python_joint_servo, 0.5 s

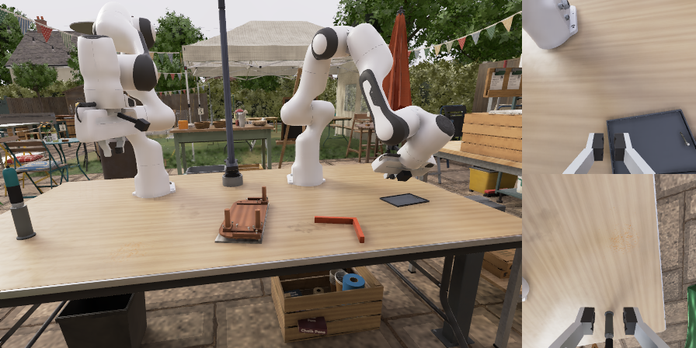R joints 26 -11 -22 140 -5 50 -66, 520 -329 271, 0 0 -100, 96 -28 0, 30. L joints -6 23 -23 128 -5 72 -30, 378 586 101, -68 -13 -73, -1 99 -16, 11. Camera 1301 -38 380, -96 13 -25, 14 99 -3
right.servo_j([0.451, -0.193, -0.380, 2.443, -0.089, 0.879, -1.154])
right.gripper.move(0.030)
left.servo_j([-0.109, 0.401, -0.402, 2.239, -0.092, 1.257, -0.525])
left.gripper.move(0.011)

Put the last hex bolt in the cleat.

right.servo_j([0.451, -0.192, -0.381, 2.442, -0.088, 0.881, -1.155])
left.servo_j([-0.200, 0.772, -0.462, 1.788, -0.041, 1.442, -0.324])
